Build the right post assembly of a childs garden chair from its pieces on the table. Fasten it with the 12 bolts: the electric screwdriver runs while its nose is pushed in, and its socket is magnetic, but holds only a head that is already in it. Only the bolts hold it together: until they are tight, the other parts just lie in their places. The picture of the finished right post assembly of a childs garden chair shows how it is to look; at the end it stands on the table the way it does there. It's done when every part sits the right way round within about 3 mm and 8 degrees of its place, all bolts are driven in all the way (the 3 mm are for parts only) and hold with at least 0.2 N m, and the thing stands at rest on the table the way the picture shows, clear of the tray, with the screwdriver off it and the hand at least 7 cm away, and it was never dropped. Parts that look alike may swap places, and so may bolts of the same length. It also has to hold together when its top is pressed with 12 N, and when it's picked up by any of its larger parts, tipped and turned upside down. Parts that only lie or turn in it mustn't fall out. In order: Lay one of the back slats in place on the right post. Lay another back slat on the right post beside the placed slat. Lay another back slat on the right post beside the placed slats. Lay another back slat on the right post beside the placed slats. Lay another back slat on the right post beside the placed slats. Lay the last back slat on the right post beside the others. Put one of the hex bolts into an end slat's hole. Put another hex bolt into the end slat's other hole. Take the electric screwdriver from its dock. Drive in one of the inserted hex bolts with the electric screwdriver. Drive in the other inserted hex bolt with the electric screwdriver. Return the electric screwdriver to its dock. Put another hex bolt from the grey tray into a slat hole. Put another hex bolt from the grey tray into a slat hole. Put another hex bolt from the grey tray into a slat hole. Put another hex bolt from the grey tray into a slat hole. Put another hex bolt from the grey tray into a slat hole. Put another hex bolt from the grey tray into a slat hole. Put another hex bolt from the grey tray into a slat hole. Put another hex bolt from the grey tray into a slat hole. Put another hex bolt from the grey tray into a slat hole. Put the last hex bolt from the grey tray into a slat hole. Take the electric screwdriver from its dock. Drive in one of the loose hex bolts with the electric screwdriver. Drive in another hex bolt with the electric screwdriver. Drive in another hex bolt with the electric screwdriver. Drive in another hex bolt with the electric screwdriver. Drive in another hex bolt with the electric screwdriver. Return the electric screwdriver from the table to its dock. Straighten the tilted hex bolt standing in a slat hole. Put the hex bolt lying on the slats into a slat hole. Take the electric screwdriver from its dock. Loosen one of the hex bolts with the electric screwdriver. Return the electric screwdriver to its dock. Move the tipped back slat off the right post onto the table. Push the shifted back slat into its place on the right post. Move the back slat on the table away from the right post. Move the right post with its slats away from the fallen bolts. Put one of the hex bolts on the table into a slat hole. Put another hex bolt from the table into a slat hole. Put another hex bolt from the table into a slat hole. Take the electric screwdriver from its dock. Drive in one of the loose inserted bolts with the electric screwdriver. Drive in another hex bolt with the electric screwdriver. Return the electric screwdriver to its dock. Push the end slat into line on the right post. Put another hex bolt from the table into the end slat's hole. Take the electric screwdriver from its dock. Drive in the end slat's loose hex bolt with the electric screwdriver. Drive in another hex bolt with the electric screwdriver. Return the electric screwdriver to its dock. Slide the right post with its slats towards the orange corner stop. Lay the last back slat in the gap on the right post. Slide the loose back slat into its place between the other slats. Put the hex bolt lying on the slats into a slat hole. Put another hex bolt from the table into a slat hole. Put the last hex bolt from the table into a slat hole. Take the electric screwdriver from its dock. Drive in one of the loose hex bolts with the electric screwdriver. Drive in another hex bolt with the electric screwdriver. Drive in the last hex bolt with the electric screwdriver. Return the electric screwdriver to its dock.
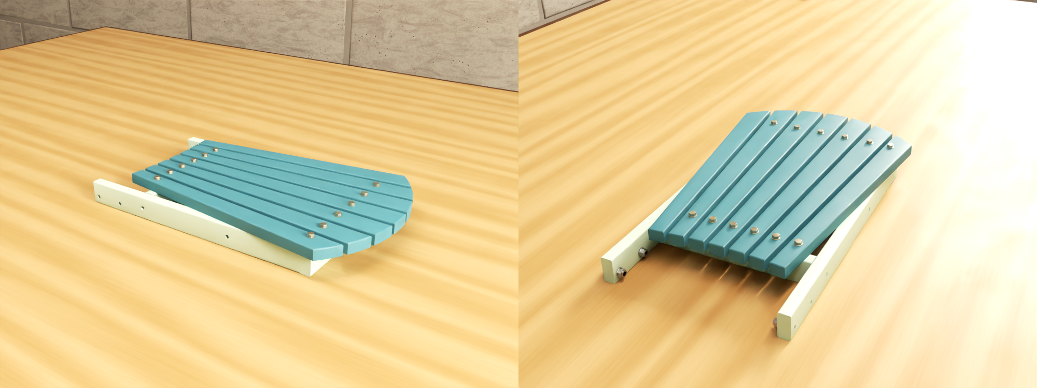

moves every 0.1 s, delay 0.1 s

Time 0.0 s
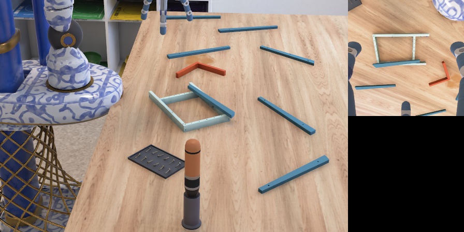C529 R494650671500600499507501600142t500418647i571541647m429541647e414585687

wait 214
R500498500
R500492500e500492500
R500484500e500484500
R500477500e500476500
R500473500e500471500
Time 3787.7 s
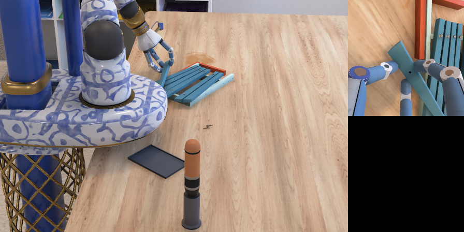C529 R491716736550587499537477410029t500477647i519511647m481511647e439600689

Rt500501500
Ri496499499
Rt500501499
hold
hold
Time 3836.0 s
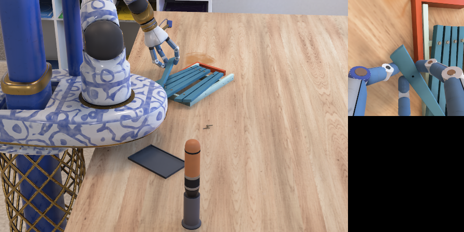C529 R495716739542591498530484406021t500482644i521513646m488503641e439602691

hold
hold
hold
hold
R499499500
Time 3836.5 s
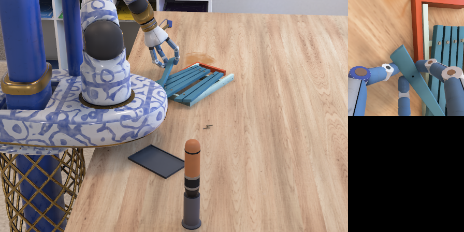C529 R495716739542591498530484406021t500482644i521513646m488503641e439602691

R498499500500499500500e503498499
R498499500
R498500500500499500500
R498499500500499500500
R497499500500498500500
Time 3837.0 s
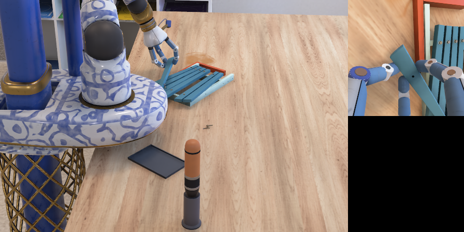C529 R494715739543591498532483407021t500482644i521513646m488503641e439602690

hold
R498500500501499500500
R498500500501499500500
R497499500500498500500e503497499
R497499501
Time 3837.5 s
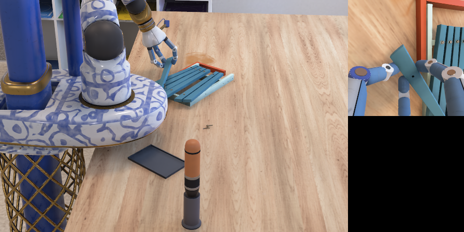C529 R493715739543590500535484408021t500482644i521513646m488503642e439601690

R497500501500499500500
R497500500500498500500
R497499500
R497499500
hold
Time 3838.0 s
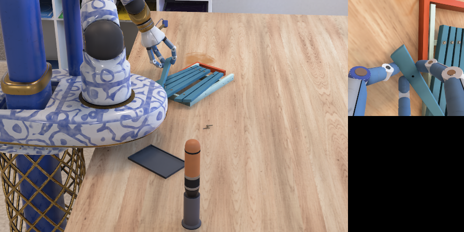C529 R492715740543590501537483409021t500482644i521513647m487503642e439600689

hold
hold
hold
hold
hold
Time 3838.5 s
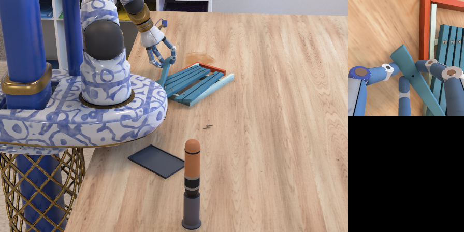C529 R492715740543590501537483409022t500482644i521513647m487504642e439600689

hold
hold
hold
hold
hold
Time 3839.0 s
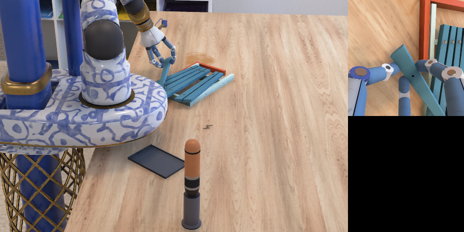C529 R492715740543590501537483409022t500481644i521513647m487504642e439600689

hold
hold
hold
hold
hold
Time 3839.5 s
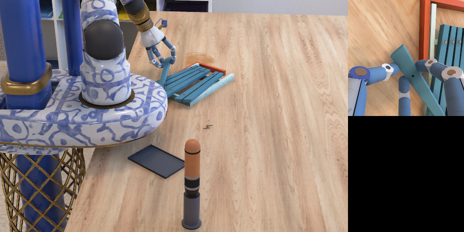C529 R492715740543590501537483409022t500481644i521513647m487504642e439600689

hold
Ri488492494
hold
hold
hold
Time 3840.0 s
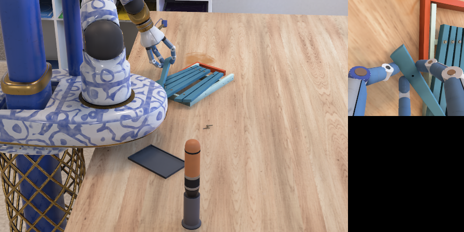C529 R492715740543590501537483409022t500481644i521513647m487504642e439600689

Ri487492494m503502499
hold
Rt500503498
hold
hold
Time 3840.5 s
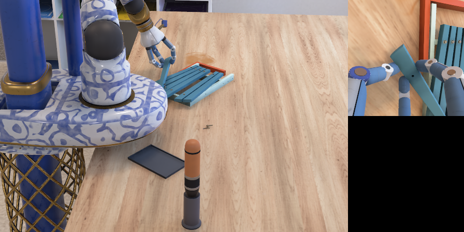C529 R492715740543590501537483409022t500481644i521513646m487504642e439600689

Rt500505498i485491492m505501498
Rt500506497i483489491m507499497
Rt500507497i482489491m508499497
hold
hold
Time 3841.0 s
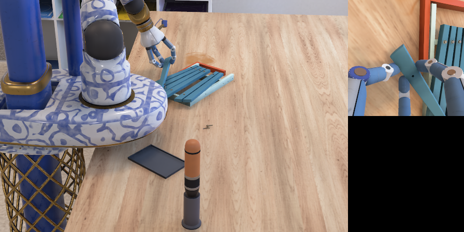C529 R492715740543590501537483409020t500482643i521513646m488503641e439600689

hold
Rt500506498m506500498
Rt500505498i483490492
hold
Ri484490492m505501498
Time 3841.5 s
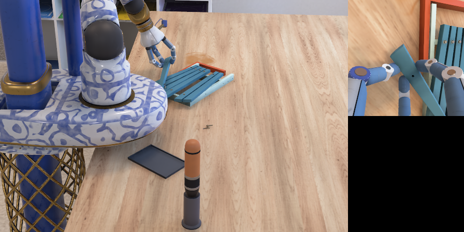C529 R492715740543590501537483409020t500482644i521513646m488503642e439600689

Rt500504499i485491493m504501499
Ri486491493
Rt500503499m503502499
Ri487492494
Rt500502499i488493495m502503500
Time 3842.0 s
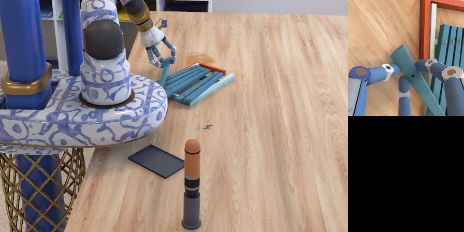C529 R492715740543591501537483409021t500482644i521513646m488503642e439600689

hold
Rm502503500
Rt500502499
hold
hold
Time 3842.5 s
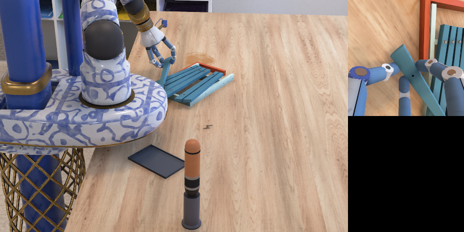C529 R492715740543591501537483409022t500481644i521513647m487504642e439600689

Rm502502499
Ri488492494
Rm503502499
Rt500503499i487492494
Rt500504498i486492493m504501499
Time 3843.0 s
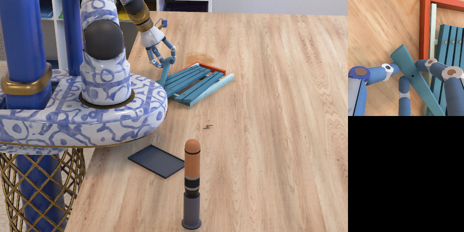C529 R492715740543590501537483409022t500481644i521513646m487504642e439600689

hold
hold
hold
Ri485491493m504501498
Rt500504498m505501498
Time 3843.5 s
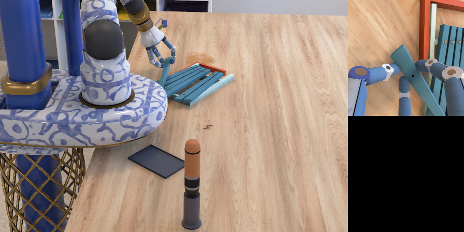C529 R492715740543590501537483409021t500482644i521513646m488504642e439600689

hold
hold
Rt500505498i484490492m505500498
Rm506500498
R499500500500499500500
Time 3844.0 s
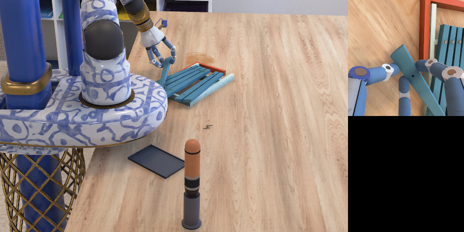C529 R492715740543590501537483409021t500482644i521513646m488503641e439600689

R498500500
R497500500500499500500
R498500500500499500500m505501498e504497498
R498499500t500504498
R498499500501499501500i485491493
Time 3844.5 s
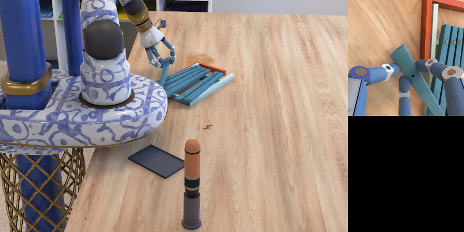C529 R491715740543590502539483409021t500482644i522513646m488503642e440600689

Rm504501499
hold
R499499500500500500500
hold
hold
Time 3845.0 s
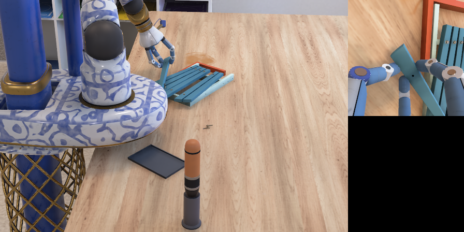C529 R491715740542591502540484410021t500482644i522513646m488503642e440599689

hold
R499500500t500503499
hold
hold
hold
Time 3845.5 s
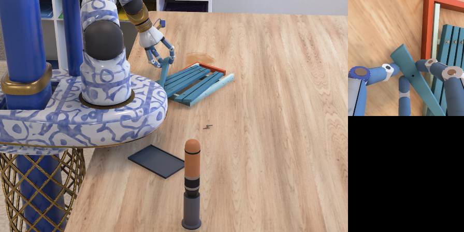C529 R490715740542591502540484410021t500482644i522513646m488503642e440599689

Ri486492494m503502499
hold
Rt500503499
hold
hold
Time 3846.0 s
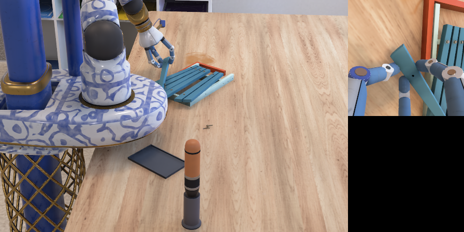C529 R490715740542591502540484410021t500482644i522513646m488504642e440599689

hold
hold
hold
hold
hold
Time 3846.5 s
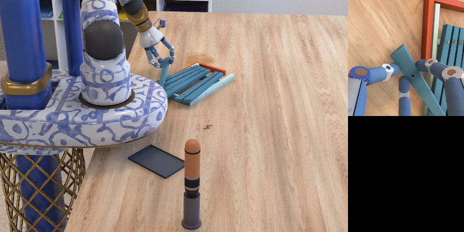C529 R490715740542591502540484410021t500482644i522513646m488504642e440599689

hold
Ri487492494
hold
hold
hold
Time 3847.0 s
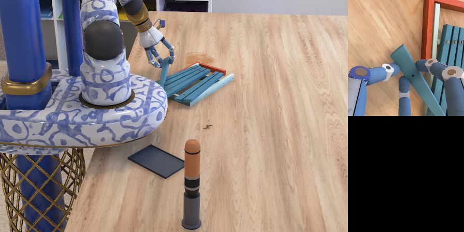C529 R490715740542591502540484410021t500482644i522513646m488504642e440599689

hold
hold
hold
hold
hold
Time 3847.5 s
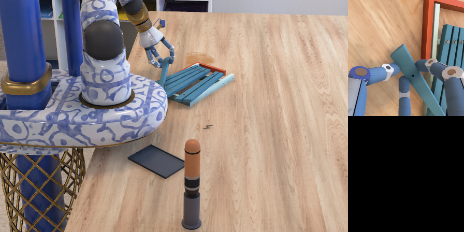C529 R490715740542591502540484410021t500482644i522513646m488504642e440599689

hold
hold
hold
hold
hold
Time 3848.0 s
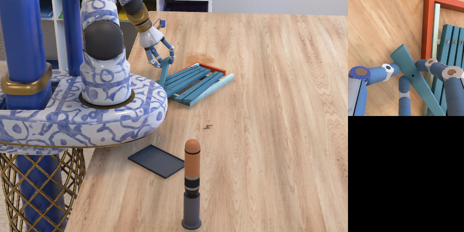C529 R490715740542591502540484410021t500482644i522513646m488504642e440599689

hold
hold
hold
hold
hold
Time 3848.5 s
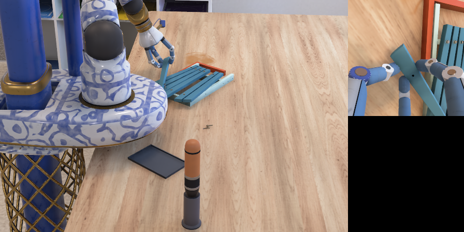C529 R490715740542591502540484410021t500482644i522513646m488504642e440599689

hold
hold
hold
hold
hold
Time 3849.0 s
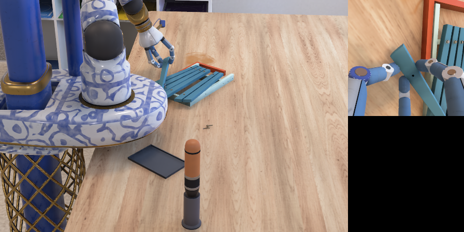C529 R490715740542591502540484410021t500482644i522513646m488504642e440599689

hold
hold
hold
hold
hold
hold
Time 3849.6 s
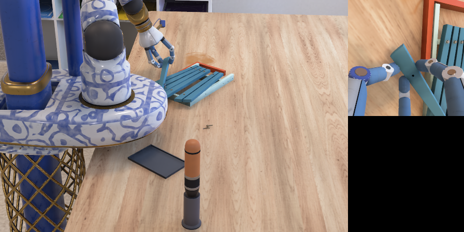C529 R490715740542591502540484410021t500482644i522513646m488504642e440599689

hold
hold
hold
hold
hold
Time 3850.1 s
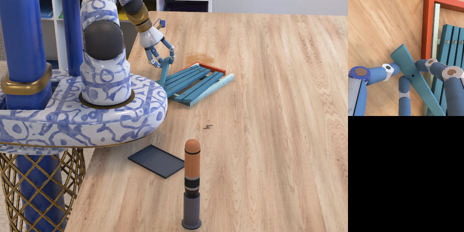C529 R490715740542591502540484410021t500482644i522513646m488504642e440599689

hold
hold
hold
hold
hold
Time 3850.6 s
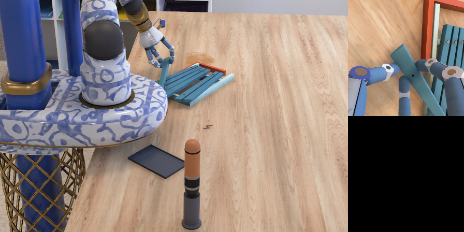C529 R491715740542591502540484410021t500482644i522513646m488504642e440599689

hold
hold
hold
hold
R499499500500499500500
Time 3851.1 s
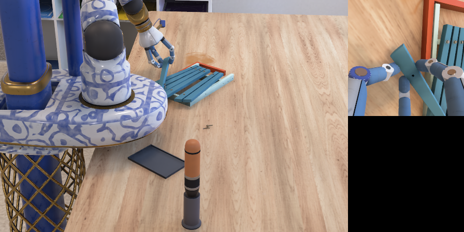C529 R490715740542591502540484410021t500482644i522513646m488504642e440599689

R498499500
R497500500500499500500
R497500500500499500500
R497499500500498500500
R497499500
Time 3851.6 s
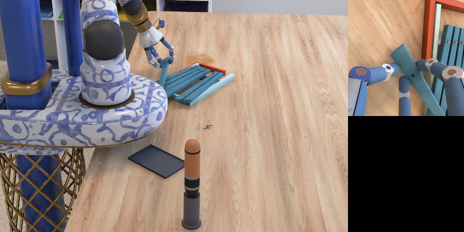C529 R490715740542590503541484410021t500482644i522513646m488504642e440599689

Rt500502499
hold
Rm502502500
hold
hold
